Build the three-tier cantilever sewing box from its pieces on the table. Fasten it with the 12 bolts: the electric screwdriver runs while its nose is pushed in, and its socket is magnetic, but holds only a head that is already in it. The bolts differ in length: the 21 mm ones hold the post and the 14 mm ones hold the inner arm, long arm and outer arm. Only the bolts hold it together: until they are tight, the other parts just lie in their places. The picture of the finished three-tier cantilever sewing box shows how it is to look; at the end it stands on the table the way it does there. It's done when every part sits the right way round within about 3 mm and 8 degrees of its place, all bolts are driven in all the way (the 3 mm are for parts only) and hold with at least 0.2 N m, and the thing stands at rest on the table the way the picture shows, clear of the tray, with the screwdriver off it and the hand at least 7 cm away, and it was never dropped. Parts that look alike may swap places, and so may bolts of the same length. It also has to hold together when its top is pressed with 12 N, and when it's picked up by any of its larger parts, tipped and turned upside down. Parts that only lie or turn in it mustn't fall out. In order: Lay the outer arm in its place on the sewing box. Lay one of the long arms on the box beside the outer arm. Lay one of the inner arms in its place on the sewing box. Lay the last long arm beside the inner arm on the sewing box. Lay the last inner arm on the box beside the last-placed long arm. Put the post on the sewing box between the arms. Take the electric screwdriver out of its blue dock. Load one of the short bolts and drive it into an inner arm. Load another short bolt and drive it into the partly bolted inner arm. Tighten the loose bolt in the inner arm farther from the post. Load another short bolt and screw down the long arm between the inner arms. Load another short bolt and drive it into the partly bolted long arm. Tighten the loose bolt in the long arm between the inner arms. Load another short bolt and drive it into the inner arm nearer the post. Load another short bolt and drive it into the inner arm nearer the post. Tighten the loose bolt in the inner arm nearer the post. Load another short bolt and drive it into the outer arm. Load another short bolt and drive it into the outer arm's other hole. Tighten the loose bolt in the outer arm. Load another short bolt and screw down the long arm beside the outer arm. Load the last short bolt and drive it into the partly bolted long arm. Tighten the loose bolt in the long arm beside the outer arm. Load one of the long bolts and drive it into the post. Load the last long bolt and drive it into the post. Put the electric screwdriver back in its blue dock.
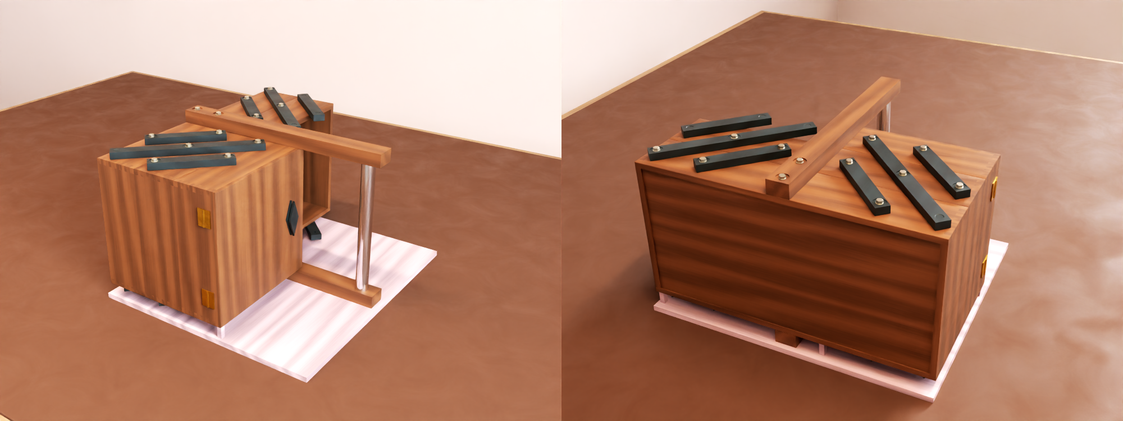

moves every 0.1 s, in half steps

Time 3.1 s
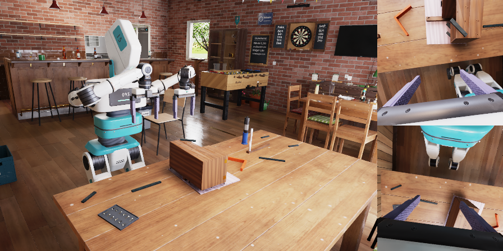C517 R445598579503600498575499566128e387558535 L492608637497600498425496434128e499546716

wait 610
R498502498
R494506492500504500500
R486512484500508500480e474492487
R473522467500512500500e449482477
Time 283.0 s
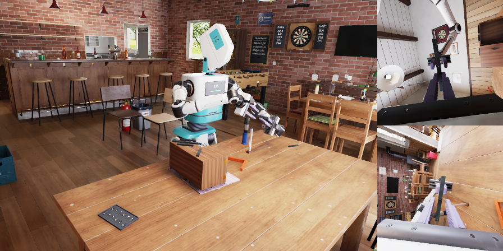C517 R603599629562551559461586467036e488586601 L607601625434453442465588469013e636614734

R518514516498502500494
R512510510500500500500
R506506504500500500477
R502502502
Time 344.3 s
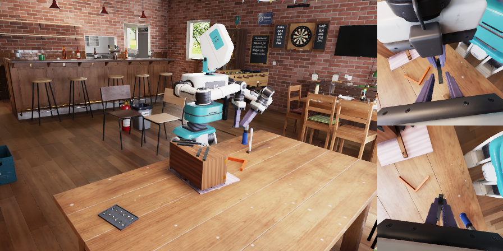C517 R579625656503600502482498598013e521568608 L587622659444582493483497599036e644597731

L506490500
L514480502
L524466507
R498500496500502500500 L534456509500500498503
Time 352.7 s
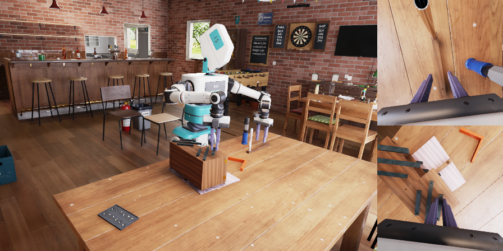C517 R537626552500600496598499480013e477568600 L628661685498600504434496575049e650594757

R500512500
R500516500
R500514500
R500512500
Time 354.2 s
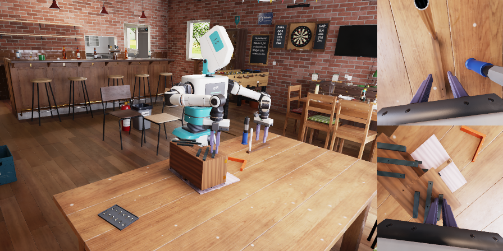C517 R537630552500600496598499480013e477571600 L628661685498600504434496575049e651595756

hold
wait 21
R500506500500500500515
R500506500500500500507
hold
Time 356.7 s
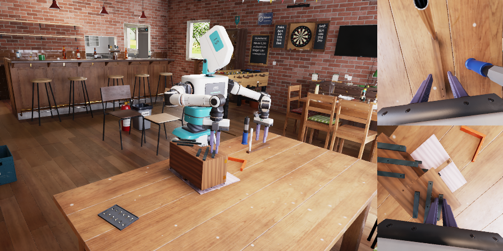C517 R537630552501600496598499480013e477571600 L628661685498600504434496575049e651595756

hold
R500502500500500500503
hold
hold
R502494500
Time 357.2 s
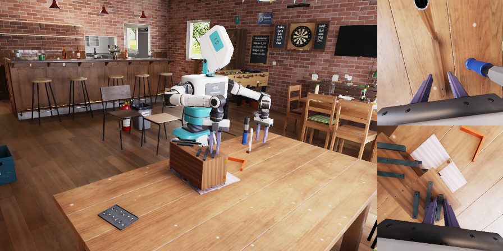C517 R537630552500600496598499480023e477571600 L628661685498600504434496575049e651595756

R500486500
R500468498
R500452498
R502454500
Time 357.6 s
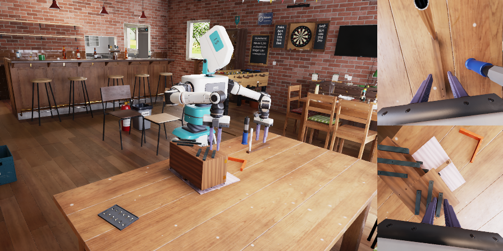C517 R537624552500600496598499480023e478569600 L628661685498600504434496575049e651595756

R502468500
R500484500
hold
hold
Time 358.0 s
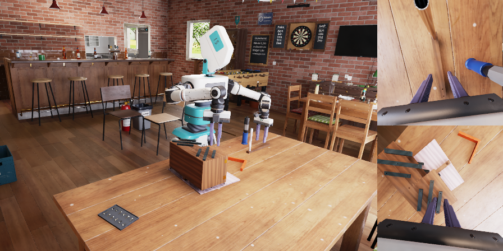C517 R537619552500600496598499480023e478567600 L628661685498600504434496575049e651595756

R500500500
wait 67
L500502500
L500506500
L500514500
L500528498500498498500
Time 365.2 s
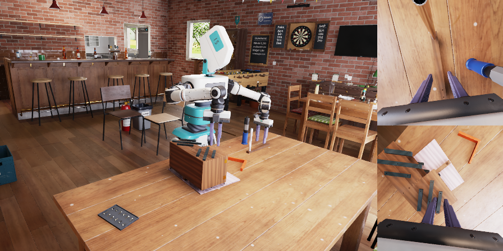C517 R537619552500600496598499480023e478567600 L628663685498600504434496575049e651596757

L500540498
L498542498
L498538498
L500530498
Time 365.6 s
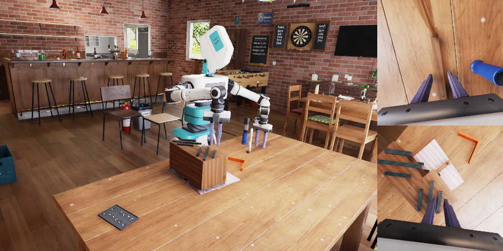C517 R537619552500600496598499480023e478567600 L628672685499600504433496574049e649599756

L500520500498500500487
L500510500
L500506500500500500464
L500502500
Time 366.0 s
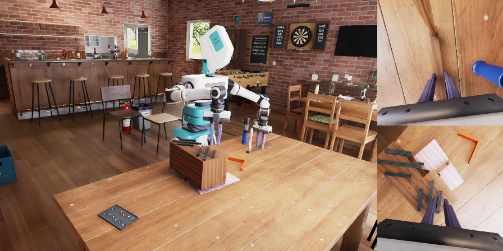C517 R537619552500600496598499480023e478567600 L628674685498600504433496575023e649601756

hold
hold
L500500500500500498490
L500500500500500498490
L500500500500500500500
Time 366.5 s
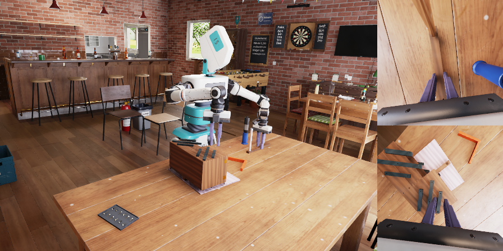C517 R537619552500600496598499480023e478567600 L628674685499600503434497575022e649601756

hold
hold
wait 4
Le484540506
hold
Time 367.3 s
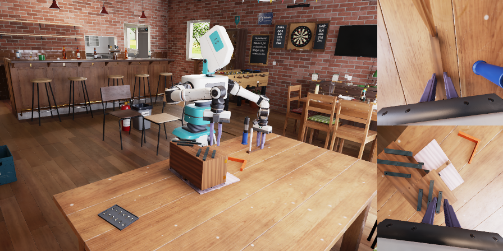C517 R537619552500600496598499480023e478567600 L628674684499600503434497575022e648604757

hold
hold
hold
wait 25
R502500502500502498500 L500498500
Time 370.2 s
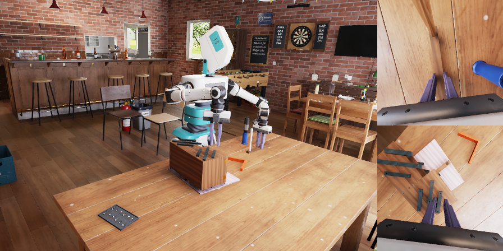C517 R537619552501600496598499480023e478567600 L628674685499600503434496575022e647606757

R508498506504504496500 L500490500
R516496514510508490507 L500478498
R525494525518516482500 L500462498
R531492533525522477511 L502448500
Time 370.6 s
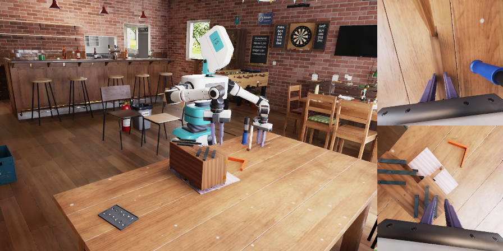C517 R541618556510599505595492470034e478568600 L628668685499600503434497575022e648604757

R541488539533526473500 L504436500
R547486543537530471504 L500430498
R551484545541530471500 L496432496498500504500
R549482547543528473503 L488436486496498508500
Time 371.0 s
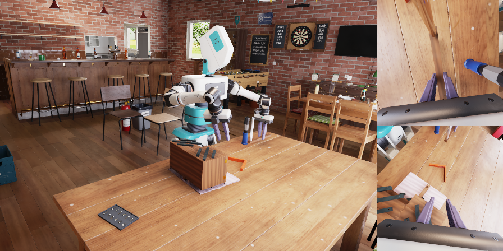C517 R551615565534590528583485447041e477571600 L628653684497600502433497575022e649599756

R549480547545526473500 L477442469490494516500
R547478545545524475504 L465450451483490526500
R545478543547524477500 L454456431477488533500
R543476545549522479500 L444462418473486539500
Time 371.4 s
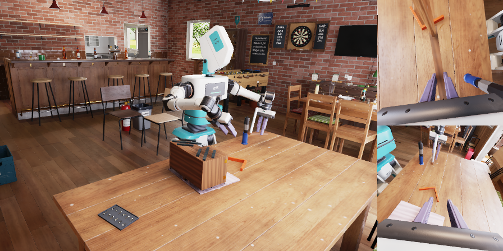C517 R561610575555569547569493428045e476578600 L619642671477597488429492570022e650599752

R543476543551518479500 L440462410473486543500
R545476543553516479500 L440462410473486545500
R545478543553514481500 L442460412473486547500
R541478543552512483500e496536508 L442460414475486547500
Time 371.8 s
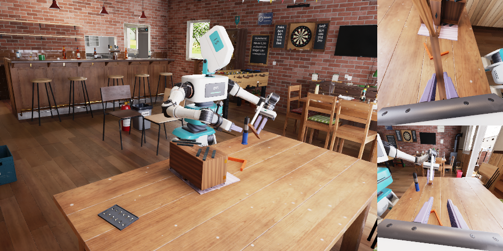C517 R571605584569538561561514422045e474586602 L607632651449579466427480565022e647605747

R539476541554508483500 L444458414475488549500
R539476539554506483500 L444458416475488549500
R541478537552504485500 L446458419477490549500
R543476539544502485500 L450458423479492547500
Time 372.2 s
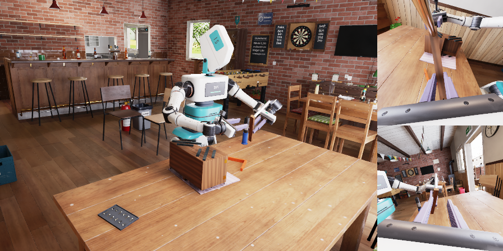C517 R580600593574504567561537430045e475595604 L595621633428548450432465564022e640613741

R543480539534502489500 L456462433481492542500
R541484537522500493500 L463468447485494534500
R537488533510500496500 L477476463491496524500
R533492529504500498500e506502498 L489486478496498514500
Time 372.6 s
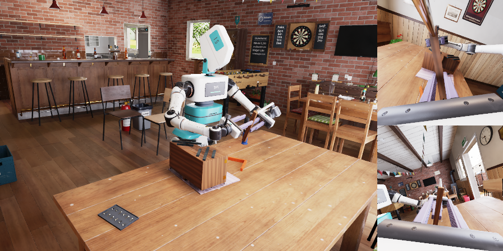C517 R588597601575491566562544435045e478601606 L589614623421526444439456566022e633620734

R522496519
R512498508
R506500504 L500498500498500500500
hold
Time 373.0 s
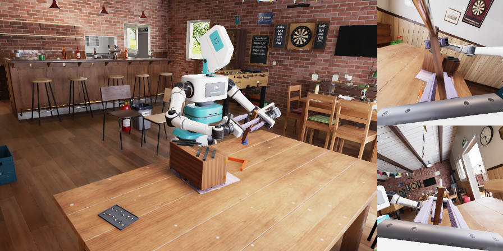C517 R591597603575491566562544436045e479601605 L589614622421524444439456566022e632621733

hold
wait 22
R502500502
R506498506
R516496514
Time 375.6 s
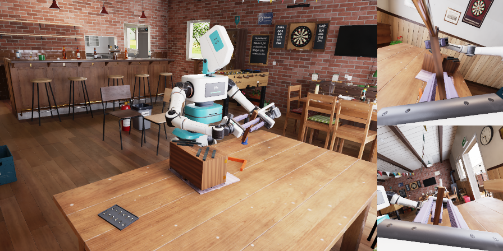C517 R591597603575491566562544436045e479601605 L589614622421524444439456566022e632621733

R525496523
R529496527
R529494527
R523496521
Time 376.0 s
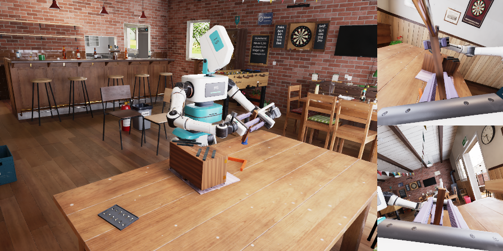C517 R597596609575491566562544436045e481601605 L589614622421524444439456566022e632621733

R516496514500500500487
R510498508
R506498504500500500465
hold
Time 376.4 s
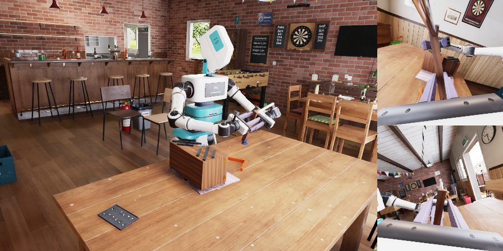C517 R600595611574491566562544436041e482602605 L589614622421524444439456566022e632621733

hold
R500500500
R500500500500500500490
R500500500500500500490
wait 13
Re513546520
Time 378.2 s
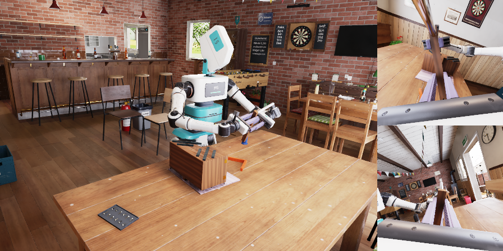C517 R600595611574491566562544436023e482602605 L589614622421524444439456566022e632621733

hold
hold
R500498500500500498500
hold
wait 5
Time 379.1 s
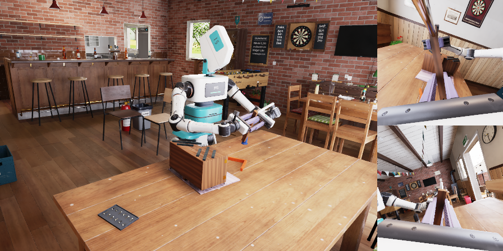C517 R600595611574491566563544436023e484607608 L589614622421524444439456566022e632621733

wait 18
L500500502500500500515
L500500502500500500507
hold
hold
hold
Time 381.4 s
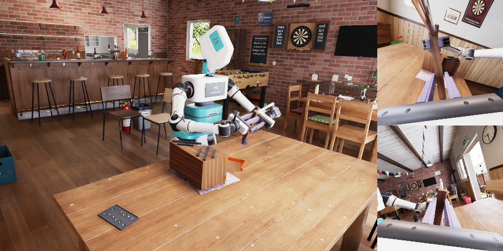C517 R600595611574491566563544436023e484607608 L589614622421524444439456566029e632621733

hold
L500500500500500500516
hold
hold
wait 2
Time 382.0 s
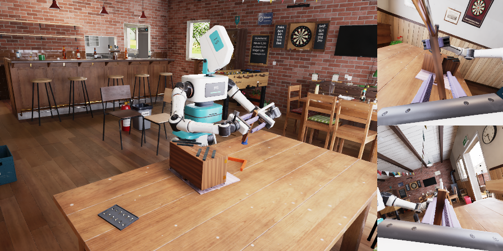C517 R600595611574491566563544436023e484608608 L589614622421524444439456566045e632621733

hold
L500498500
L508496506
R500500500 L518494514
L531490525
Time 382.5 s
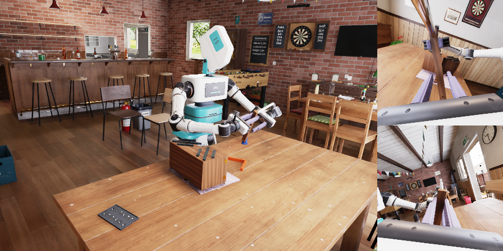C517 R600595611574491566563544436023e484607608 L592613625421524444439456566045e633620734

R498500500498500502500 L543486533500502498503
R494500498492500508500 L545486541498506492500
R488500498484498516500 L541488545494510484507
R478500495473496523500 L527494547491516472500
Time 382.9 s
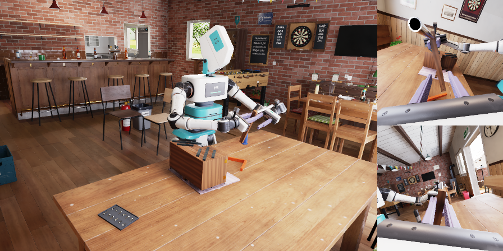C517 R598595611574503567560543432023e483604606 L601611634421530447439463570052e638617740

R470504493465496531500 L515500548489524464503
R464504491459496537500 L507506548487530458500e518474496
R460504489457494541500 L503506548485536454500
R460502487455494541500 L501506548485538454500
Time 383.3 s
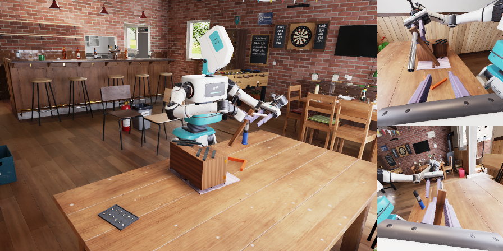C517 R590596608564544563552536422023e479589602 L602613646423551461450491586055e642611740

R458502485455494541500 L499508548487540456504
R456502485455492541500 L499508548487544460500
R456502485457492543500 L503506546487546462503
R456504483457492543500 L503504548489548464500
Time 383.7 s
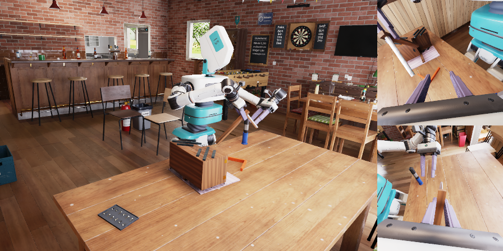C517 R580597604542580544547523415023e483574600 L602616657432570479481511598062e645604738

R454508483457490543500 L503504548491550466500e514454486
R452522483457490543500 L503504548493552468500e520438495
R450538481457490545500 L505504548493554470504e522430499
R451552479459488545500e528466505 L503504546495554474500e518430496
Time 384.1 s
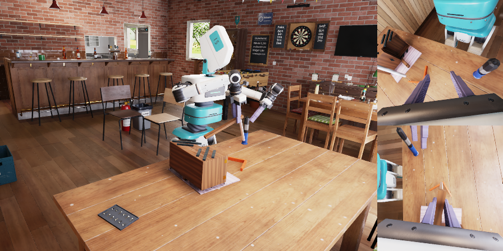C517 R570603600509598516548510413023e490564600 L604618669447585499524517596066e649592736

R451560479461488545500e524456509 L505502546499556478500e512430494
R450564481461488545500e526448511 L507500548501558480500e508430492
R452562481461490545500e534448515 L507502550501558480500e504434492
R456554481463490541500e542454517 L507502550502558484500e500434492
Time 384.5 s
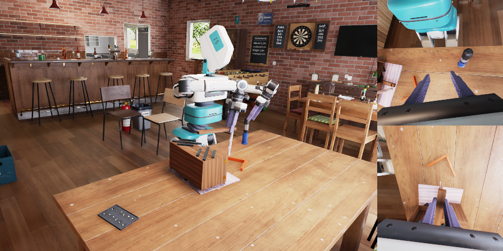C517 R559617596476596486553501415023e496554603 L608618680465592519565509576066e651577735

R462546483469492535500e544464519 L505500548504558486500e496436490
R474532487479494525500 L505498548506560488500e492436486
R484518492488498516500 L505498548510560490500e488436484
R492510498494498508500 L505496546514558494500e485436480
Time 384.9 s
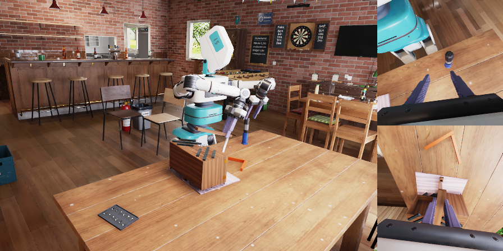C517 R554623593461588472556498418023e503550605 L611618690485592536592500540066e649563732

L507498546516558496500e481438477
L507498546518558498500e477440477
L507496544518556498500e473442477
L505502536516546500500e475456477
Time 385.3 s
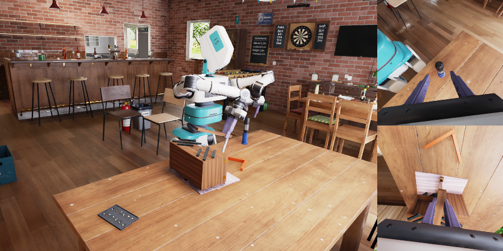C517 R554623593461587471557498418023e504550605 L614617698505586551600496498066e645550727

L503514530516536500500e481472479
L501530520510524500500e485484480
L502542512506514500500e488492484
L502546508
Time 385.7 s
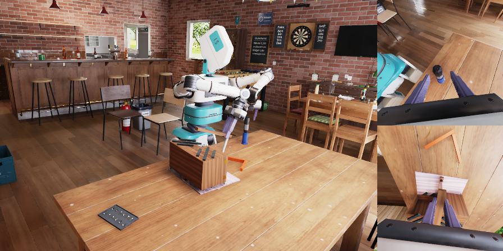C517 R554623593461587471557498418023e504550605 L614624702513582556598497481066e641545723

L500544506
L500532504
L500520504
L500510502
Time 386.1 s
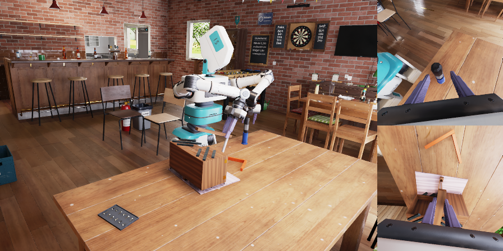C517 R554623593461588471557498418023e504550605 L614630703513582556598497482066e642549722

L500504500
hold
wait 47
R500502500
R498508500
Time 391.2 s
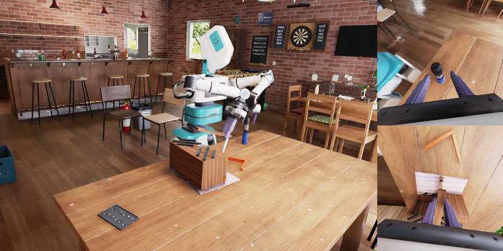C517 R554624593461588471557498418023e504550605 L614630703513582555598497482066e642549722

R498516498
R496522498
R496520500
R498516500
